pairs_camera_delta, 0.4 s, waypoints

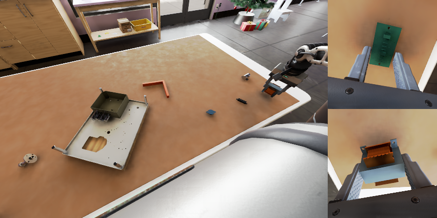R 573 -109 597, 17 47 87, -60 -65 47, 61. L -710 419 257, 0 59 81, 32 77 -56, 37. Base. Head -25 54. Camera 1237, 0 -59 -81

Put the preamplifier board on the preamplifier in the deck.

R: position x=+0 y=-1 z=-2 rotation rx=+0.0 ry=+0.1 rz=-0.1 grip=-14 | L: position x=+0 y=+5 z=+5 rotation rx=+0.1 ry=+0.0 rz=+0.0 grip=-12 | base forward=+0 left=+0 turn_left=+0.0 | head pan=+0.1 tilt=+0.0
